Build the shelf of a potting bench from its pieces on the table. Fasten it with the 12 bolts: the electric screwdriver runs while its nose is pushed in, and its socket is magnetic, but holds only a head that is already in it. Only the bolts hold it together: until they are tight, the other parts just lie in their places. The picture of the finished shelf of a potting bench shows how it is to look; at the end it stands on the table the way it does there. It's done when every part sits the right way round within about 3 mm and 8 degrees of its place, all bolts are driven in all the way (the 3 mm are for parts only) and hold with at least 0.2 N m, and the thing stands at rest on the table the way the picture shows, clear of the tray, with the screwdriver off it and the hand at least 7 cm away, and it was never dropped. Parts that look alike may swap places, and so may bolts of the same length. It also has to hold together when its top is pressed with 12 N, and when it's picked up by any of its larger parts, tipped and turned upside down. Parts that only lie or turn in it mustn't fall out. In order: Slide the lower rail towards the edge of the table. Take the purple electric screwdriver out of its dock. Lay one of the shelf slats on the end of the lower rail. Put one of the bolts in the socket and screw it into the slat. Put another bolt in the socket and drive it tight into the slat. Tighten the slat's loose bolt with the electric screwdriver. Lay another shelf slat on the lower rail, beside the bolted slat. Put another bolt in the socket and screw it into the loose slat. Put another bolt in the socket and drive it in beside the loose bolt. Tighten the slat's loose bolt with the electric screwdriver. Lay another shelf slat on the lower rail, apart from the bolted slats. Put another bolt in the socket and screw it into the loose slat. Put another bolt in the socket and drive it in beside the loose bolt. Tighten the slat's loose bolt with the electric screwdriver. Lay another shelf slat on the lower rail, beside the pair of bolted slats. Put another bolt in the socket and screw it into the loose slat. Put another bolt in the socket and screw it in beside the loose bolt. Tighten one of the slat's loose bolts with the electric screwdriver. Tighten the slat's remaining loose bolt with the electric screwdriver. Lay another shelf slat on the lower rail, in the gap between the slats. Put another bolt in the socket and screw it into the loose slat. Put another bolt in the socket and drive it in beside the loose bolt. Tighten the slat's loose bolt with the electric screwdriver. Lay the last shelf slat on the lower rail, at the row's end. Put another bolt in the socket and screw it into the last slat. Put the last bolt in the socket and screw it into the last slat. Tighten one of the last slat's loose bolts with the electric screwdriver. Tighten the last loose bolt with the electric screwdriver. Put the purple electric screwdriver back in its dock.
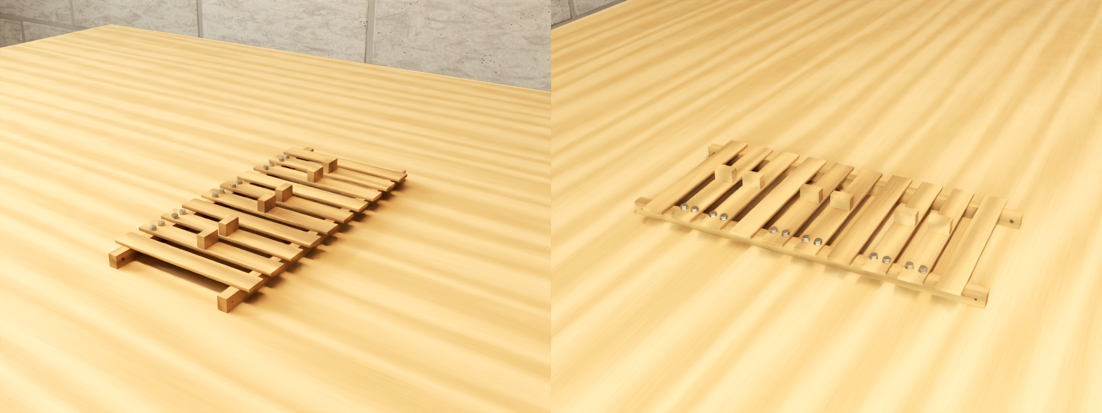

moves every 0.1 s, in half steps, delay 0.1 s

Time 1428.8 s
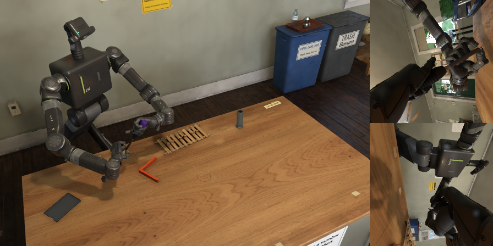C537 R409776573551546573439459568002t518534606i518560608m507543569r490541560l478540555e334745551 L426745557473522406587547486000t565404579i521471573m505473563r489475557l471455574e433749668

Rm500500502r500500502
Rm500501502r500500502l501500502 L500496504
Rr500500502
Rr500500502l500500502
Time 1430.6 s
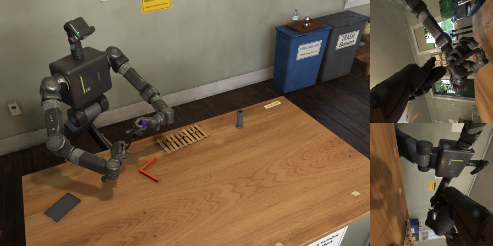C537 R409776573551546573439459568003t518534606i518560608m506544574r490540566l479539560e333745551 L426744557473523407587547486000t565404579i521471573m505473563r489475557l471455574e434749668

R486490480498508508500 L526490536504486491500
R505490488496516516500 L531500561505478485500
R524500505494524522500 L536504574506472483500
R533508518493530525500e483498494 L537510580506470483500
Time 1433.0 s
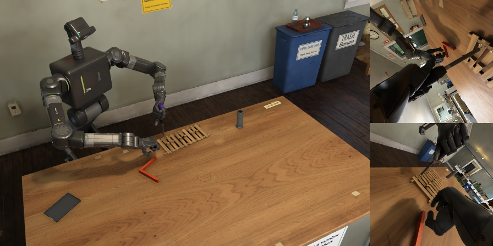C537 R441792583519598507569482570003t518534606i518560608m506544574r490540566l479539560e344729548 L462761616567528431573493568000t565404579i521471573m505473563r489475557l471455574e440749742

R535510517495530524500e566460526
R528510512495524519500
R517506506496518514500
R508502502498510508500
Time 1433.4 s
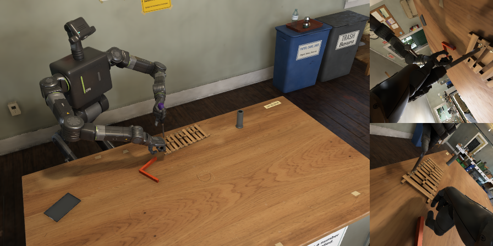C537 R448795586503600502583497556003t518534606i518560608m506544574r490540566l479539560e357722553 L462761617567528431573493568000t565404579i521471573m505473563r489475557l471455574e440749742

hold
hold
hold
hold
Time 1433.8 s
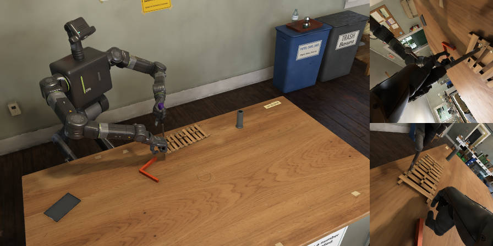C537 R449796586499600501585500553003t518534606i518560608m506544574r490540566l479539560e359721555 L462761617567528431573493568000t565404579i521471573m505473563r489475557l471455574e440749742

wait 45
L497498499
L501502497
L502504496
L500504496
L496502498
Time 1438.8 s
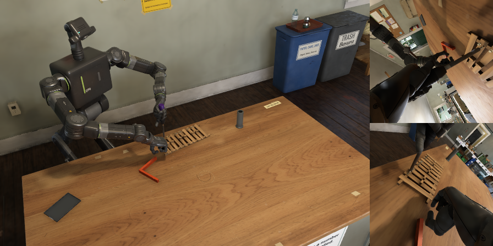C537 R449796586499600501585500553003t518534606i518560608m506544574r490540566l479539560e359721555 L462762616567528431573493568000t565404579i521471573m505473563r489475557l471455574e440749742

L497502499
L498500501
hold
hold
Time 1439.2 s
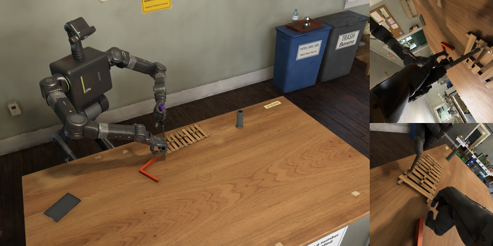C537 R449796586499600501585500553003t518534606i518560608m506544574r490540566l479539560e359721555 L462763616567528431573493568000t565404579i521471573m505473563r489475557l471455574e440750741

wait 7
L497498499
hold
hold
hold
hold
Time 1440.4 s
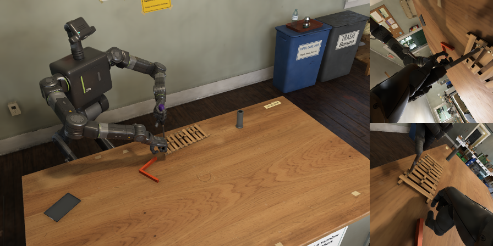C537 R449796586499600501585500553003t518534606i518560608m506544574r490540566l479539560e359721555 L462763616567528431573493568000t565404579i521471573m505473562r489475557l471455574e440750741

hold
L498498501500498500500
hold
hold
hold
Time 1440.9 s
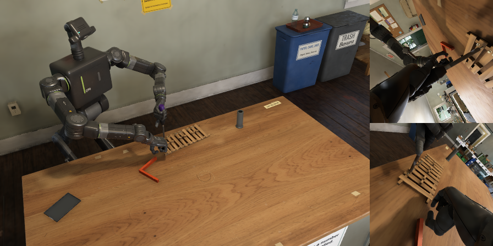C537 R449796586499600501585500553003t518534606i518560608m506544574r490540566l479539560e359721555 L462763616567528432572493569000t565404579i521471573m505473562r489475557l471455574e440750741

hold
L497500499
hold
L500500500
L498500501
hold
L494500501
L493500500e501496502
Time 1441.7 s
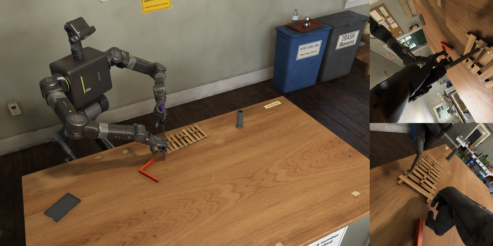C537 R449796586499600501585500553003t518534606i518560608m506544574r490540566l479539560e359721555 L463763616567528432572493569000t564404579i521471573m505473562r489475557l471455574e440750741

L493500500
hold
hold
L497496499
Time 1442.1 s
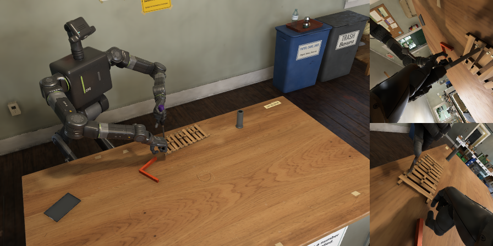C537 R449796586499600501585500553003t518534606i518560608m506544574r490540566l479539560e359721555 L462764616568528432572493569000t565404579i521471573m505473562r489475557l471455574e440750741

hold
hold
hold
hold
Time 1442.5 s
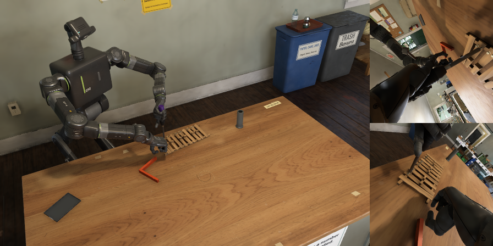C537 R449796586499600501585500553003t518534606i518560608m506544574r490540566l479539560e359721555 L462764616568528432572493569000t565404579i521471573m505473562r489475557l471455574e440750741

hold
hold
hold
hold
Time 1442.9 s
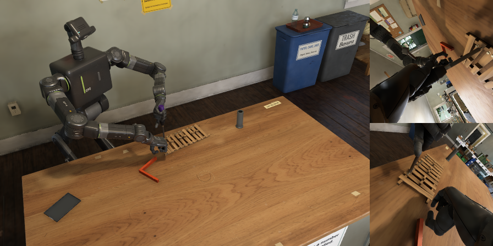C537 R449796586499600501585500553003t518534606i518560608m506544574r490540566l479539560e359721555 L462764616568528432572493569000t565404579i521471573m505473562r489475557l471455574e440750741

hold
L497498499
hold
L497500499
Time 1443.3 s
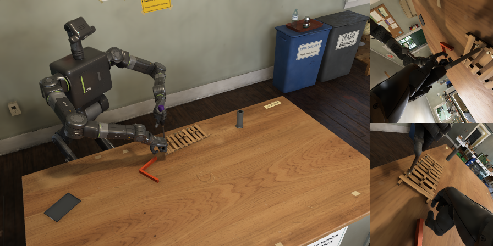C537 R449796586499600501585500553003t518534606i518560608m506544574r490540566l479539560e359721555 L462764616568528432572493569000t565404579i521471573m505473562r489475557l471455574e440750741

L497502499
L497502499
L499502498
hold
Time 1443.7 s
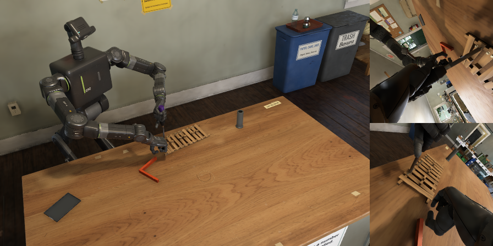C537 R449796586499600501585500553003t518534606i518560608m506544574r490540566l479539560e359721555 L462765616567528432572493569000t565404579i521471573m505473562r489475557l471455574e440750741

hold
hold
hold
hold
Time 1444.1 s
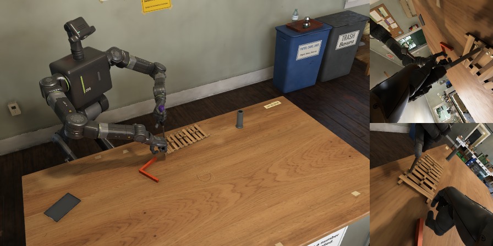C537 R449796586499600501585500553003t518534606i518560608m506544574r490540566l479539560e359721555 L462765616567529432572493569000t565404579i521471573m505473562r489475557l471455574e440750741

hold
hold
hold
hold
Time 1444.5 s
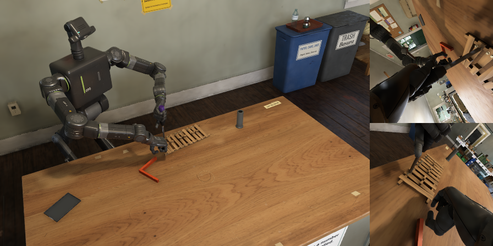C537 R449796586499600501585500553003t518534606i518560608m506544574r490540566l479539560e359721555 L462765616567529432572493569000t565404579i521471573m505473562r489475557l471455574e440750741

L498500501
L501500502
L502500503
hold
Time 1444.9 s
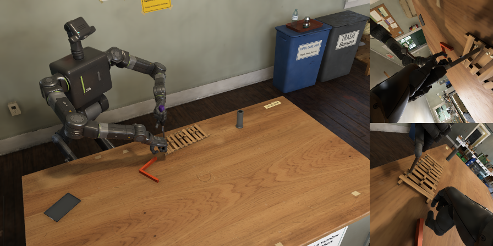C537 R449796586499600501585500553003t518534606i518560608m506544574r490540566l479539560e359721555 L462765616567529432572493569000t565404579i521471573m505473562r489475557l471455574e440750741

L499500503
L497500502
hold
L495500499
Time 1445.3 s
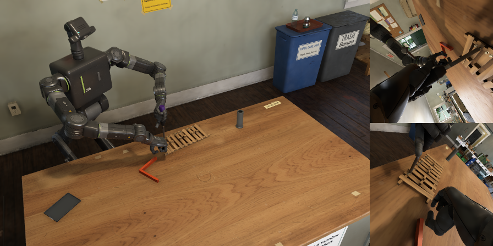C537 R449796586499600501585500553003t518534606i518560608m506544574r490540566l479539560e359721555 L463765616567529432572493569000t564403579i521471573m505473562r489475557l471455574e440749742

L495500496
hold
L498500497
L501500497
